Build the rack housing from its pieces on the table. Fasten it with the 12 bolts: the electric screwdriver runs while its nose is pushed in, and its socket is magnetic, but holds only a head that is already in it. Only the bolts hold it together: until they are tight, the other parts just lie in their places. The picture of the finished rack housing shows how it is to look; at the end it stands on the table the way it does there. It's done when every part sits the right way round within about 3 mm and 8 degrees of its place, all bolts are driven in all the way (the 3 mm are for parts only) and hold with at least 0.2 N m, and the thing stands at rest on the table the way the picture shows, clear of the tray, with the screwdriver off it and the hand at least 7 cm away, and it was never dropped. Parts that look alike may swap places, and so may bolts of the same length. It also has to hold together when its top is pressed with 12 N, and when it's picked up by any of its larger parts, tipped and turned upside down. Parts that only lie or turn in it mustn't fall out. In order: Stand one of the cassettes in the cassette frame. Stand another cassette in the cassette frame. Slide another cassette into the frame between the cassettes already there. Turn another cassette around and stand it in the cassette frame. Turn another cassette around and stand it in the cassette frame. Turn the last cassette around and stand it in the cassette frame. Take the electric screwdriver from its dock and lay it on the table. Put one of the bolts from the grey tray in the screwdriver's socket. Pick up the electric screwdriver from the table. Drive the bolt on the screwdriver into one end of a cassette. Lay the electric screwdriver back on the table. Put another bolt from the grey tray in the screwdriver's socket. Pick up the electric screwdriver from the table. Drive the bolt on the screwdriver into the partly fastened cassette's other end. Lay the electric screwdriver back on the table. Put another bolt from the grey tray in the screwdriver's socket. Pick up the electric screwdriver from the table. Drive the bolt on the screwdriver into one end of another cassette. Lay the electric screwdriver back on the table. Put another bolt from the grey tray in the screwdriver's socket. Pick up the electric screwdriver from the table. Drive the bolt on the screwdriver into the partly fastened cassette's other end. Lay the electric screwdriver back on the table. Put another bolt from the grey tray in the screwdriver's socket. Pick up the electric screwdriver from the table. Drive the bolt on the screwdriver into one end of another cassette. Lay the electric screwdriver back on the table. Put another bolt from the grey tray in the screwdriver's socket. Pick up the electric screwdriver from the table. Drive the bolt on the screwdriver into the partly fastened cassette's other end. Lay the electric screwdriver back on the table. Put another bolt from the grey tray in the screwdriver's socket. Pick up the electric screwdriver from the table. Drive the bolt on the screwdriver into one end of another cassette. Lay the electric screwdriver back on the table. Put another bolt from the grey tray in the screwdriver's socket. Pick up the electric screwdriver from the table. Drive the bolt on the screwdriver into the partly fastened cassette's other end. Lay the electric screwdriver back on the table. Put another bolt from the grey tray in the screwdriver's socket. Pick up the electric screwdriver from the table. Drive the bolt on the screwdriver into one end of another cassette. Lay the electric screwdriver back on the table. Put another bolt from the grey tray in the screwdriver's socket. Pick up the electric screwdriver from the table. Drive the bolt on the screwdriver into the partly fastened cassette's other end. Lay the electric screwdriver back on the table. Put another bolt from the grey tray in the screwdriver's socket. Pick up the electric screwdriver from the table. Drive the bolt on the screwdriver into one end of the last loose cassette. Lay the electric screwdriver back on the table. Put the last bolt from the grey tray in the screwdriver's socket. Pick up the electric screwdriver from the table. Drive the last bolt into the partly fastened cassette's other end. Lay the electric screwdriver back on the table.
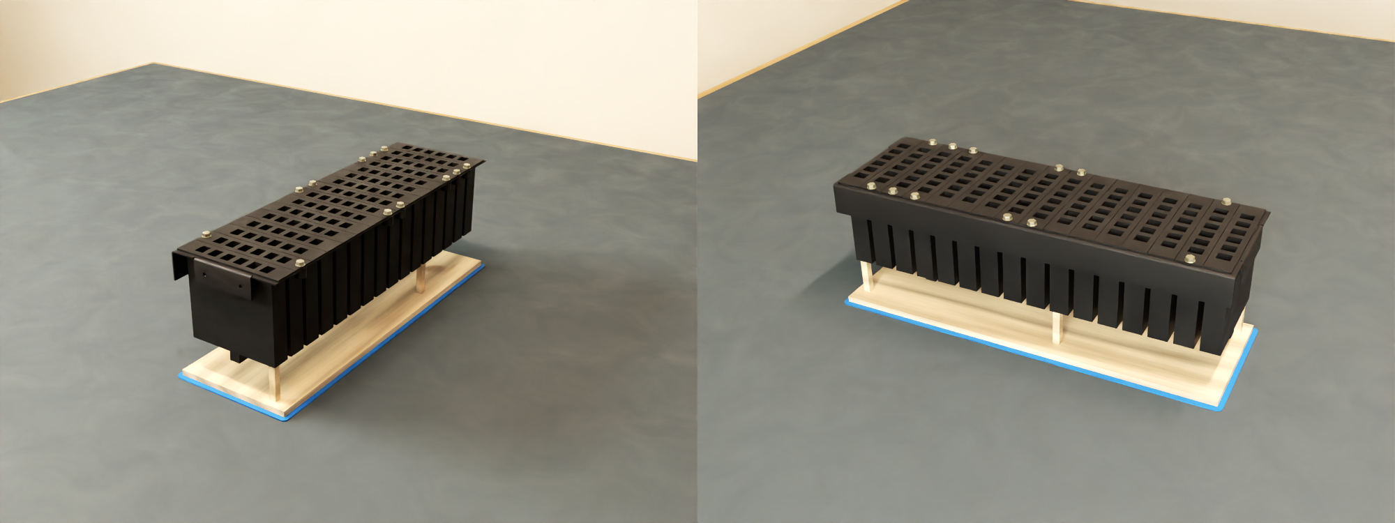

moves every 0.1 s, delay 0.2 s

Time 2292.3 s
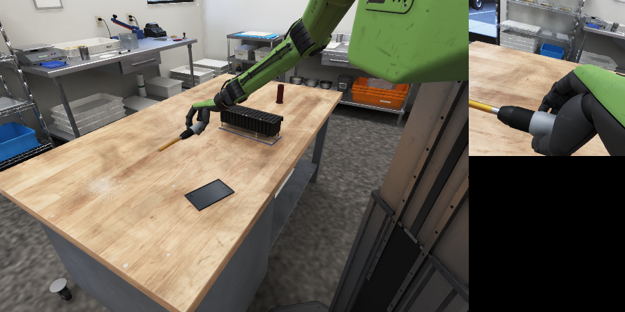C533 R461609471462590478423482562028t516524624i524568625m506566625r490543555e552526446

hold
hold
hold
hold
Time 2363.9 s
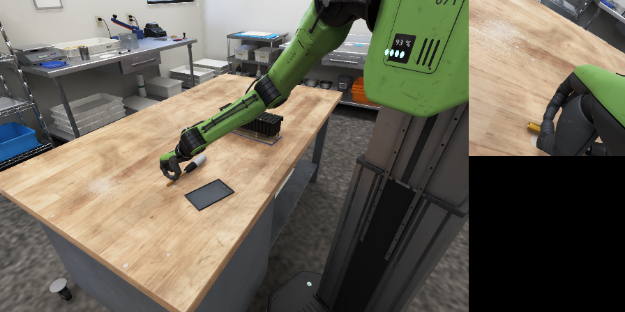C533 R440645439489599497424494565000t518539606i520552607m506544564r490542557e528565445

R493503494497500502500
R493503493497500502500
R493505493498499501500
R494507493498499500500
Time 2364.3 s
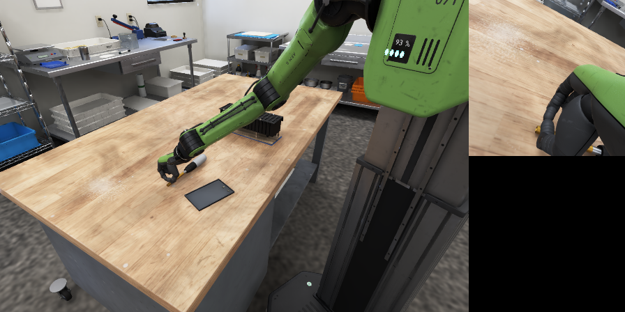C533 R438647437487599493424495565000t518539606i520552607m506544564r490542557e527566444

R496508494
R497508496499500499500
R499508498
R501506499
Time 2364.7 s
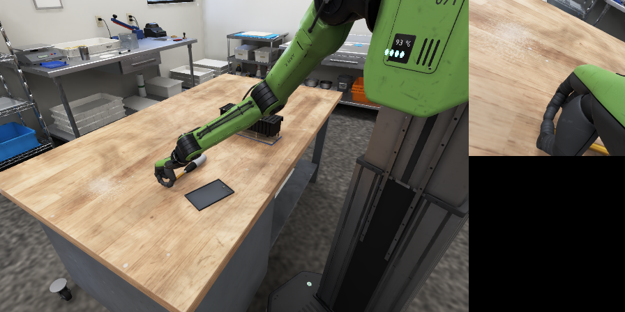C533 R435650434487599490423496564000t518539606i520552607m506544564r490542557e525568439

R502504502500499500500
hold
R501500502
R501499501
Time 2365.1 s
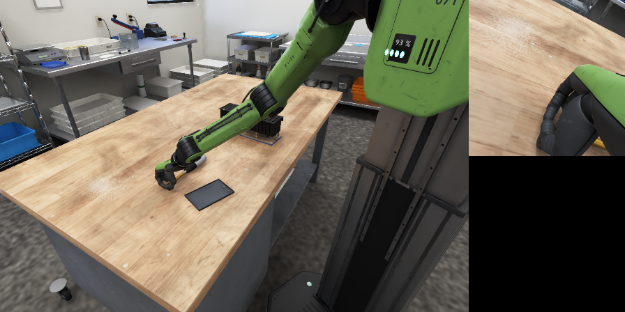C533 R436652434488599490423497564000t518539606i520552607m506544564r490542557e524570437

R501499501
R502499501
R502500502t500503498
hold
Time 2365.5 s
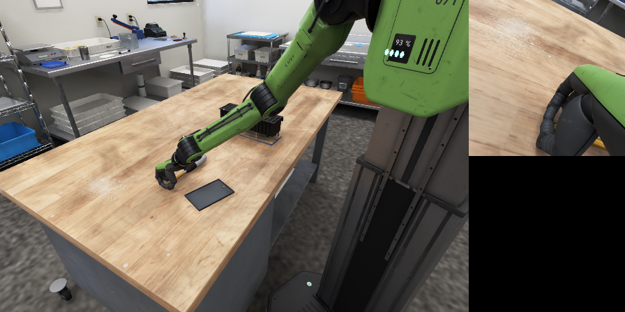C533 R436652435487599490423497563000t518539606i520552607m506544564r490542557e525569438

R500500502501501499500
R499500501
R499500501501500499500
hold
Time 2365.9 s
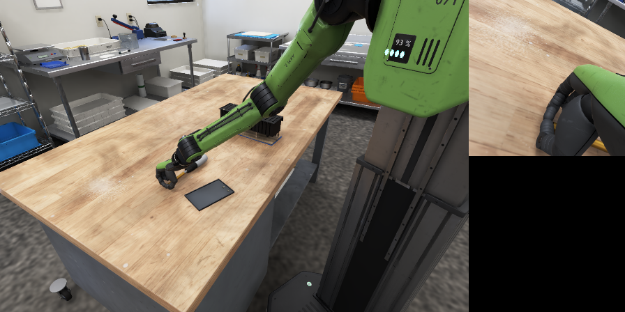C533 R436652435488599491423497564000t519539606i520552607m506544564r490542557e525569438

R500498500501500499500
R501498500502500498500
R502499499
R503500499501500499500
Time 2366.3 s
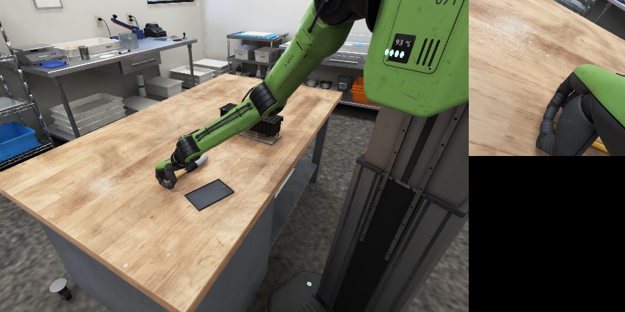C533 R436652436490599492423497564000t519539606i520552607m506544564r490542557e524569438

R503500499
R503501500501500499500t499503498
R503501499501499499500
R503501499501499499500
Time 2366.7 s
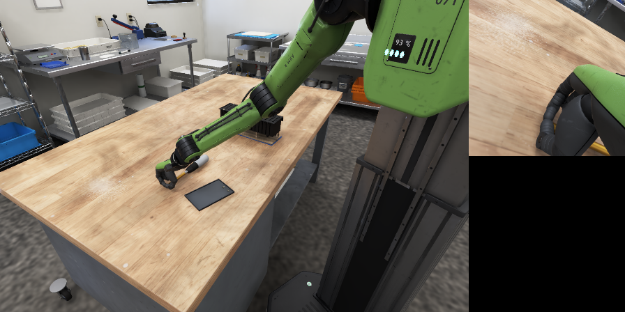C533 R437652435491599494423497564000t519539606i520552607m506544564r490542557e524569438

R503501500
R503501500
R503501500501500499500
R502500500502500498500
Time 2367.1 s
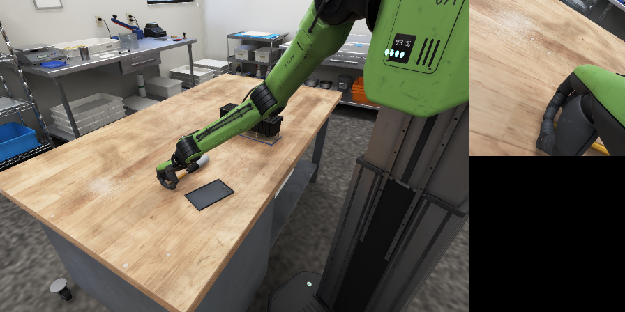C533 R438652435493600495422498563000t518539605i520552607m506544564r490542557e525570437

R501500500502500498500
hold
R499501501501499499500
R499501502
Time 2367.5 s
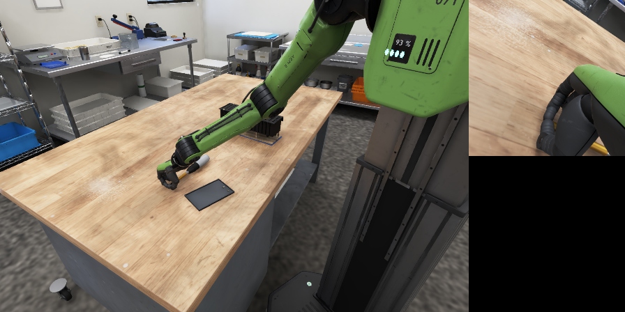C533 R438652435495600497422498563000t518539605i520552607m506544564r490542557e525570437

R499500502501500499500i500497499
R499500503500501500500
R499500503499501501500
R499500503499501502500t500503499
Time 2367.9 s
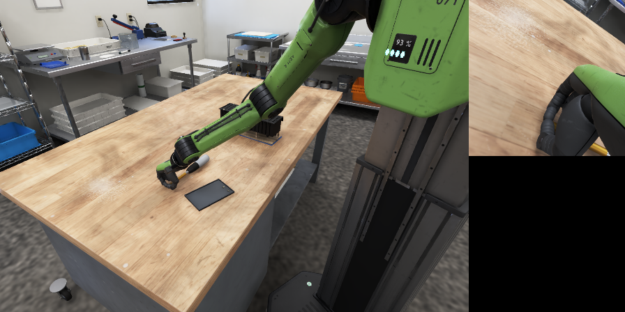C533 R438652435496600498422498562000t518539605i519551607m506544564r490542557e524570436

R499500503499501502500
R499500502499500502500
R499500502498500502500
R500501503
